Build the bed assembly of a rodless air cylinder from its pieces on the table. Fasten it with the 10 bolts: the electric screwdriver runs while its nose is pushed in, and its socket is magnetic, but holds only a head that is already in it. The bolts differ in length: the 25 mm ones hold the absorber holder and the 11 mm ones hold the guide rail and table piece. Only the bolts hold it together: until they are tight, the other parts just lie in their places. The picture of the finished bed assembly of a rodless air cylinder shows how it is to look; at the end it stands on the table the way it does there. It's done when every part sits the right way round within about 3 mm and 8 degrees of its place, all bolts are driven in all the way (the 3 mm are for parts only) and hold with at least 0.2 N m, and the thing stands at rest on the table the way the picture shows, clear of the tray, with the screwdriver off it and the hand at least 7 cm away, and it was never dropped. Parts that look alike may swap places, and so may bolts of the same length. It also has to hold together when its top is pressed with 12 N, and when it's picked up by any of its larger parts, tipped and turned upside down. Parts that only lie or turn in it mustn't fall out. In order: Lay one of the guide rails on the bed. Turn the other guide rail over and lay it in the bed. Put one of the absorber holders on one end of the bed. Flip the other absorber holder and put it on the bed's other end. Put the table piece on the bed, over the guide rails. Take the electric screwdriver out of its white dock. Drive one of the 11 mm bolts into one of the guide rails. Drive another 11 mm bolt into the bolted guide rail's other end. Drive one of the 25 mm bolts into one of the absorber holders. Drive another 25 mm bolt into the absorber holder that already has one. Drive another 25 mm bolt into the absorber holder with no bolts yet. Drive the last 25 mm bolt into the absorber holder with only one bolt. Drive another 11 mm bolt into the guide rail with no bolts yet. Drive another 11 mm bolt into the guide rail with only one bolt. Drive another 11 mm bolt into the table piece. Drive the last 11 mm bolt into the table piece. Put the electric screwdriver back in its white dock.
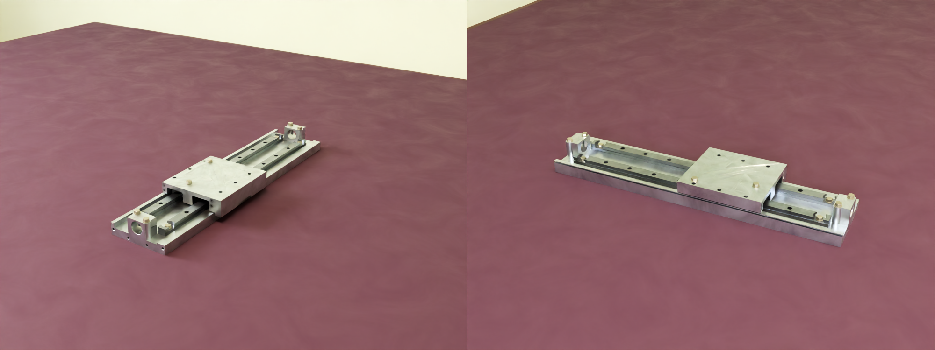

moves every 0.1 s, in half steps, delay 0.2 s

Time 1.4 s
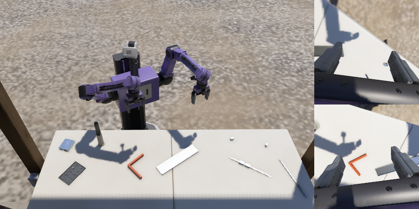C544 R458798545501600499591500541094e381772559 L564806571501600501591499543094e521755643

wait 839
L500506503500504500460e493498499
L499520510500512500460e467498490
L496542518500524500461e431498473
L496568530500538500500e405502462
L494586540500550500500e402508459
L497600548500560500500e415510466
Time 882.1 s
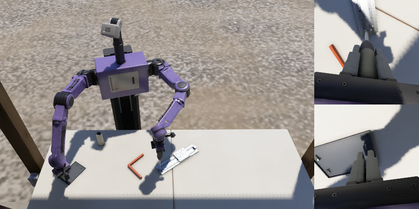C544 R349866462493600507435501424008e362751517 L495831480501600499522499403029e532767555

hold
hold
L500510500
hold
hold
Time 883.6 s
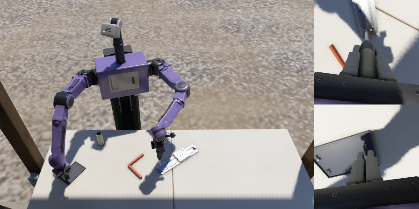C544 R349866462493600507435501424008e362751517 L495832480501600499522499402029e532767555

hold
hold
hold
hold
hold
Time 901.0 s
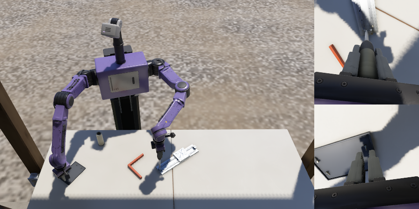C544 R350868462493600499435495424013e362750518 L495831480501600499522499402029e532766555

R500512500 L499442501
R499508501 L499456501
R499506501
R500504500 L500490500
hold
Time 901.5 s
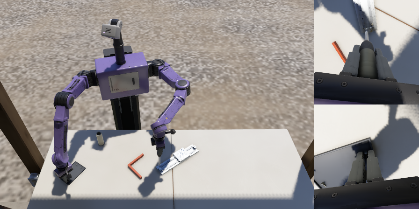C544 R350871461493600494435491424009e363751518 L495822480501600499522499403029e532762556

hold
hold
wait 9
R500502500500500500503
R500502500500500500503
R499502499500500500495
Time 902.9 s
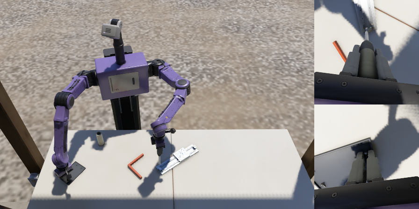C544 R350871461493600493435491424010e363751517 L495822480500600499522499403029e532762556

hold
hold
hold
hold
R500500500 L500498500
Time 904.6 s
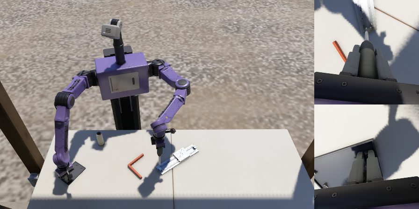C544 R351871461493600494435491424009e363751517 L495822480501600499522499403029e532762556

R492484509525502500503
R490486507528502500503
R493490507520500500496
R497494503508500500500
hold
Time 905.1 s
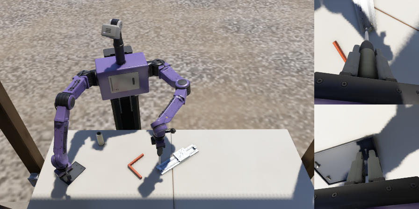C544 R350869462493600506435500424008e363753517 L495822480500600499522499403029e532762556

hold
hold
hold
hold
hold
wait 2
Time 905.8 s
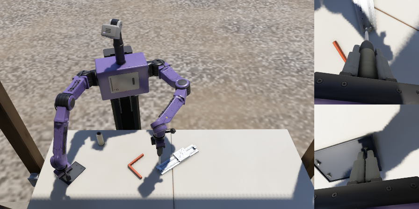C544 R350869463493600507435501424006e363753517 L495822480500600499522499403029e532762556

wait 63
R499504501500504500500
R499508501500506500500
R499514501
R499514501500504500500
R500512500
R500510500
hold
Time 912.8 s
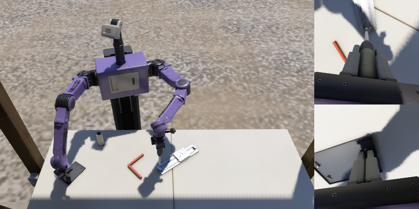C544 R350871463493600507433501426006e364755517 L495822480500600499522499403029e532762556

R500504500
hold
hold
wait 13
R500504500500500500494
hold
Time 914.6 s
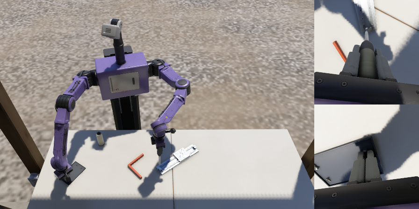C544 R350872463493600507432501426006e364756516 L495822480500600499522499403029e532762556

hold
hold
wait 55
R499500501 L500496500
R501484501 L496484501500498500500
R506466503503498497500 L492470503
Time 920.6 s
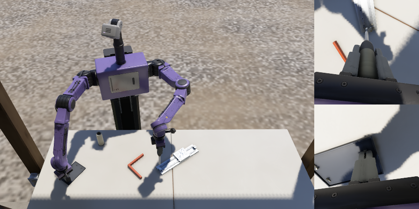C544 R350872463493600507432500426002e364756516 L495822480500600499522499403029e532762556

R533450513503490486500 L477460509500494500500
R565446528506480472500e463448520 L463456514500492500500
R602458542507470456500 L442458518500488500500e486478494
R625474551508464446500 L428460521500486500500
R637486555508460438500 L415468526500484500500
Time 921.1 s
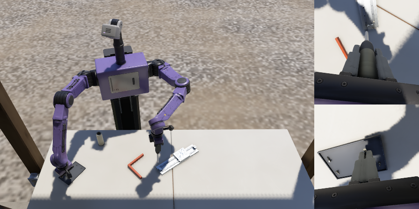C544 R358864466504600509439509421002e360747519 L491815482501600499526499404029e531758555

R644490556504460434500 L408476530500482500500
R646486555500460432500 L404480531500480500500
R647484556496462431500e435542517 L402478533501480501500e459476487
R647484556493464431500 L404480531500480500500
R646484558491466429500 L404482531501482501500
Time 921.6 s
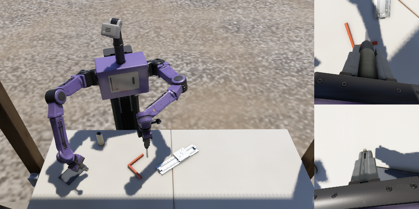C544 R386861477542589517472531409002e348749522 L473810487501600499538499408029e525752553

R646482555487468428500 L407484528500484500500
R643482555484470428500 L410488528500484500500e452484486
R642482556481474428500 L415494526500488500500
R639480553479476428500 L421502526
R634482552479482431500 L431506521499496501500
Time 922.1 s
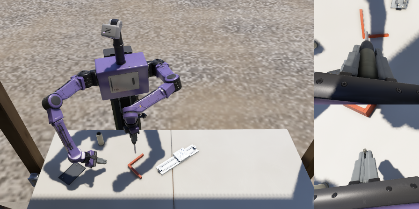C544 R415857488574563525509527404002e341763523 L454808493501600499549499413029e515749550

R625482548477486435500 L438508520
R600484541482490445500 L448506516500498500500
R574488531484494459500 L458506514
R544492518491496475500 L472504509
hold
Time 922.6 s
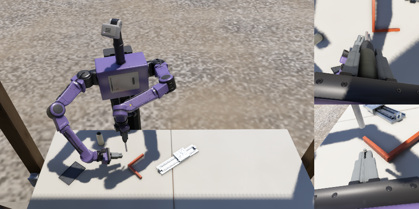C544 R438854497591532527527506404002e343779523 L441809497501600499551499414029e507748549

hold
hold
hold
hold
hold
hold
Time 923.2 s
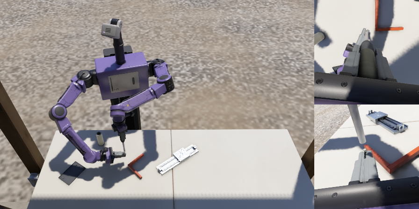C544 R441853498592528527528503404002e344781523 L440810497501600499551499414029e506748548

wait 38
L500500503
L500504503
L503510503
L504514504500502500500e508514497
Re494506503 L504516504
L503516503
L503514500
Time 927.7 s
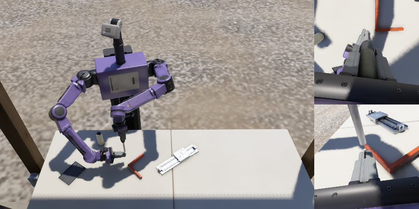C544 R441853498592528527528503404002e344781523 L440812498501600499550499414029e507749548

L500510500
L501506501
L501504501
L501504501
hold
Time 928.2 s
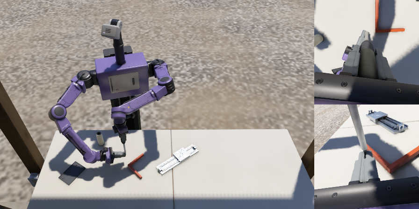C544 R441853498592528527528503404002e343782523 L440814498501600499550499413029e507751548

L500502500500502500500
L500502500500506500500
L500502500500508500500
L499500501500512500500
L499498501500510500500
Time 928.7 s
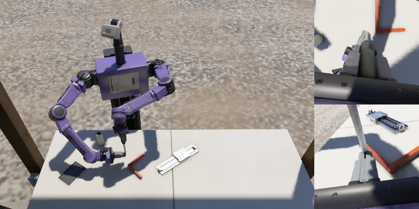C544 R441853498592528527528503404002e343782523 L440815498501600500548499413029e507752548

hold
hold
hold
hold
hold
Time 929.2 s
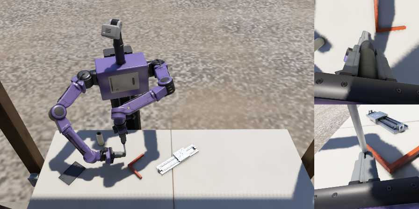C544 R441853498592528527528503404002e343782523 L440815498501600499544499410029e507752548

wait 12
R501500501500500500515
R501500501500500500507
hold
hold
R496500499
R479496496
R456492487500500503500 L504498501
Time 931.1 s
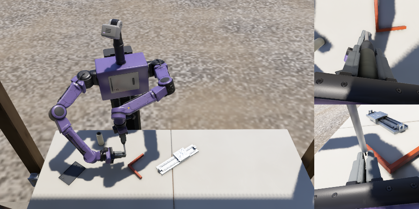C544 R441853499592528527528503404008e343782523 L440815498501600500544499410029e507752548

R429492480504502516500 L518492504
R408494473510504530500 L541486510
R390500469516508549500 L576488517
R381504466521510564500 L608496525e599494531
R375508463523514573500e490404507 L632504529
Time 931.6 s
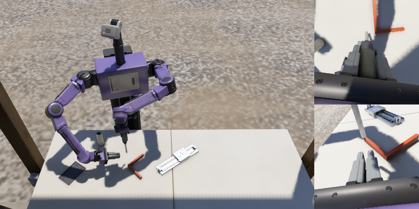C544 R427853494589538527525510404008e337775525 L445814499501600499544499410029e512751549

R371510462521518578500 L643508532
R368512462519522578500 L647510534
R367510461516524578500 L647508534e612510572
R364508461513528578500 L647506534
R363506459510530578500 L649508532
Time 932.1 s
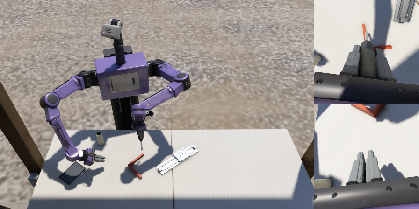C544 R402855487563573525502531405008e338756526 L472816505500600499544499410029e536752560

R361504458506532576500 L649508532e589520586
R361502458503532576500e571440489 L646506532
R361500458500534576500 L646506532
R361500458497536576500 L644506534
R361500458492536574500 L644506534
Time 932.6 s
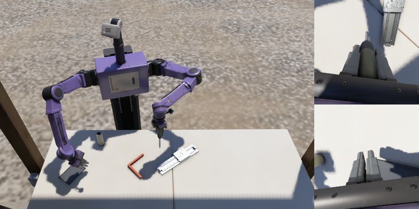C544 R375856479524595520465528411008e349742524 L502817511500600499544499410029e554756577

R363506459492532568500 L646506532500500500500
R371522459492524554500e551530477 L647506531e540526588
R383540462493516538500 L644510531
R407548469 L634522529
R431544479 L617534527
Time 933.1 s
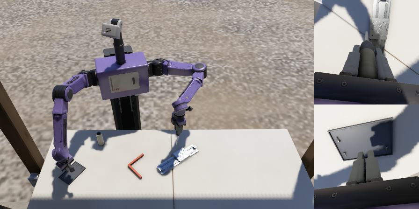C544 R349859471487598515440504420008e362744520 L531819517500600499544499410029e563760595

R460528489 L589540521
R482514496499500501500 L564538515
L537526508
hold
hold
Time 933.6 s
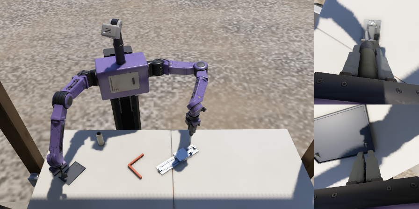C544 R340865468483598514439501421008e360750518 L549826521500600499544499410029e565764603

hold
hold
hold
hold
hold
hold
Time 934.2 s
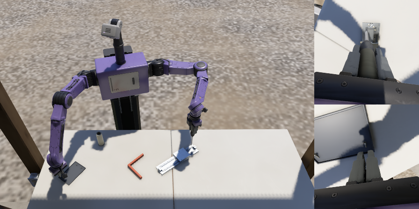C544 R340865468483598514439501421008e360750518 L550827521500600499544499410029e565764604

hold
hold
hold
hold
hold
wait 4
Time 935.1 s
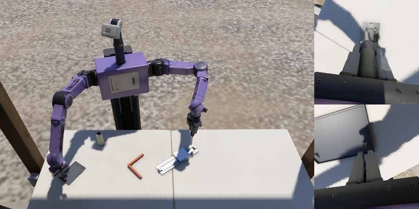C544 R340865468483598514439501421008e360750518 L549827521500600499544499410029e565764604

hold
hold
hold
hold
hold
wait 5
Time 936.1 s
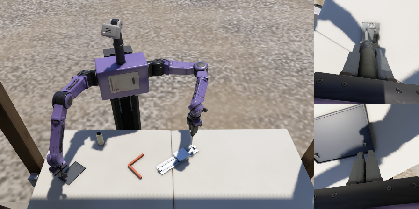C544 R340865468483598514439501421008e360750518 L550827521500600499544499410029e565764604

hold
hold
hold
hold
hold
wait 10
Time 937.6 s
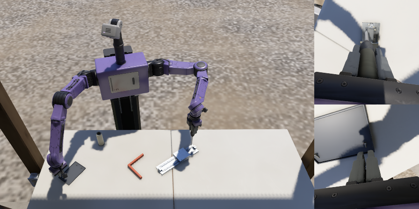C544 R340865468483598514439501421008e360750518 L550827521500600499544499410029e565764604

hold
hold
hold
hold
hold
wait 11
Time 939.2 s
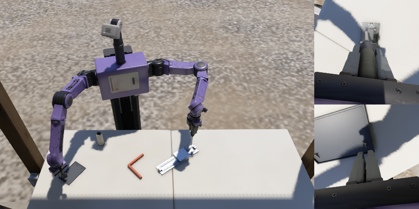C544 R340865468483598514439501421008e360750518 L550827521500600499544499410029e565764604

hold
hold
hold
hold
hold
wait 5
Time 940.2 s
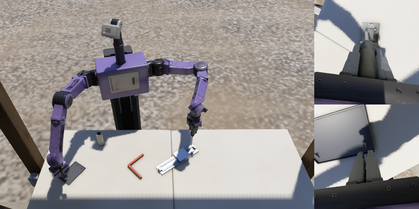C544 R340865468483598514439501421008e360750518 L550827521500600499544499410029e565764604

hold
hold
hold
hold
hold
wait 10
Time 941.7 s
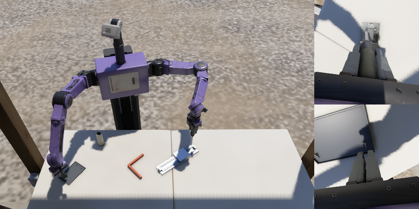C544 R340865468483598514439501421008e360750518 L550827521500600499544499410029e565764604

hold
hold
hold
hold
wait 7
L500502503
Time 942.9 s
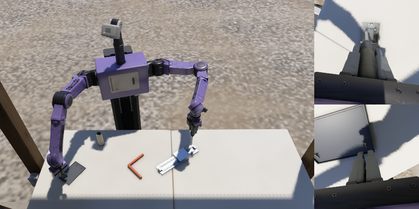C544 R340865468483598514439501421008e360750518 L550827521500600499544499410029e565764604

L501508501
L501516501
L501520501
L500520503
L499518501
L499512501
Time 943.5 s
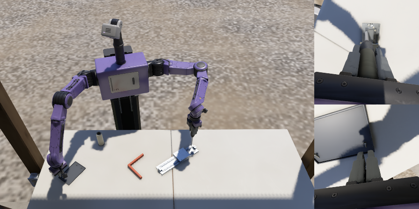C544 R340865468483598514439501421008e360750518 L550829521500600499544499410029e566765604

L500508500
L500506500
L500504500
L500504500
hold
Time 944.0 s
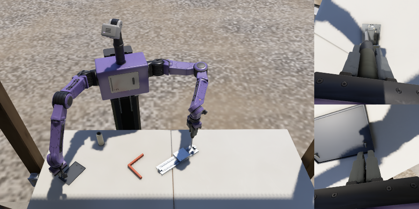C544 R340865468483598514439501421008e360750518 L550832522500600499544499410029e566765603

hold
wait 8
L500500500
L500504500
L500508500
L499508501
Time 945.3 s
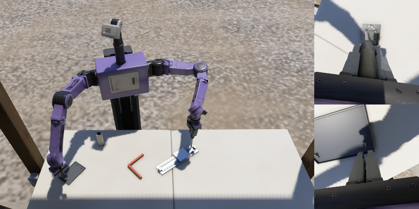C544 R340865468483598514439501421008e360750518 L550833521500600499544499410029e565765603

L499508501
L499508501
L499510501
L500512500
hold
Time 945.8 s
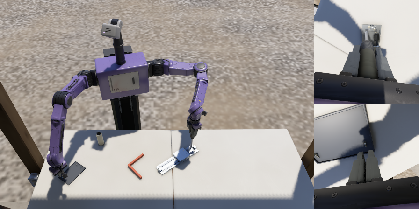C544 R340865468483598514439501421008e360750518 L550834522501600499544499410029e565765603

hold
hold
L501508501
hold
hold
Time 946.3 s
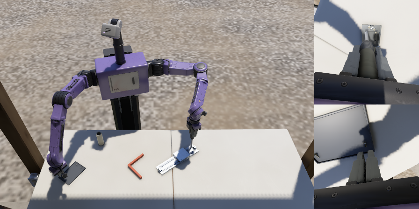C544 R340865468483598514439501421008e360750518 L550834522501600499544499410029e565766603

L500508500
hold
L500508500
hold
hold
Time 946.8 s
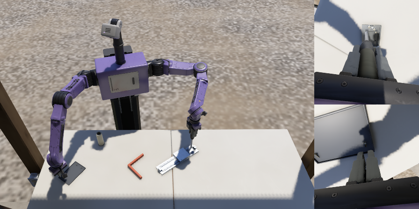C544 R340865468483598514439501421008e360750518 L550835522501600499544499410029e565766603

hold
L501510501
hold
hold
hold
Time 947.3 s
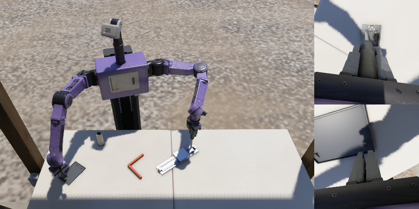C544 R340865468483598514439501421008e360750518 L550835522501600499544499410029e565766603

L500508500
hold
hold
hold
hold
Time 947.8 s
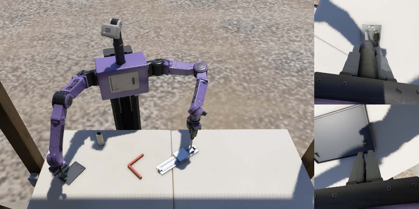C544 R340865468483598514439501421008e360750518 L550835522501600499544499410029e565766603

hold
hold
L500508500
hold
hold
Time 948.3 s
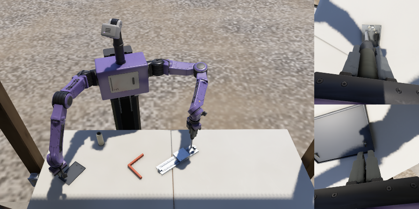C544 R340865468483598514439501421008e360750518 L550835522501600499544499410029e565766603

hold
L501510501
hold
hold
hold
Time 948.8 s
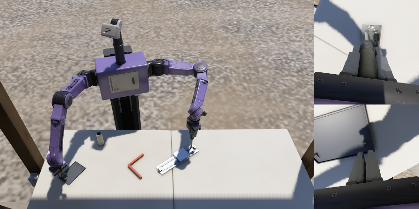C544 R340865468483598514439501421008e360750518 L550835522501600499544499410029e565766603

L500508500
hold
hold
hold
hold
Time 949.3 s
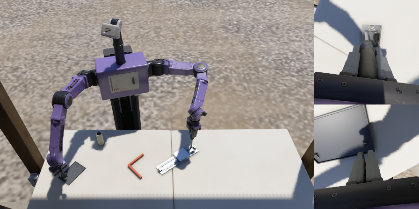C544 R340865468483598514439501421008e360750518 L550835522501600499544499410029e565766603

L501510501
hold
hold
hold
hold
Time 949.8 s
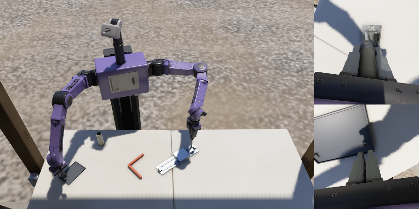C544 R340865468483598514439501421008e360750518 L550836522501600499544499410029e565766603

hold
hold
hold
hold
hold
